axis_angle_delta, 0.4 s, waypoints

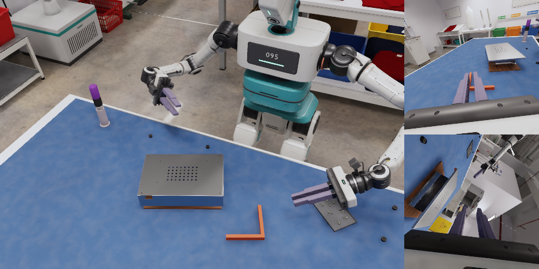R 416 -281 227, 50 86 -3, -31 21 93, 28. L 574 267 169, 54 -79 -31, -83 -56 0, 12. Base. Camera 1268 360 1111, -61 -38 -70, -49 87 -5

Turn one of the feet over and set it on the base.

right position: 0.1 -6.2 -6.3; rotation: -0.80 -0.45 0.40 33.5
left position: 0.0 0.0 0.0
base: 0.0 0.0 0.0
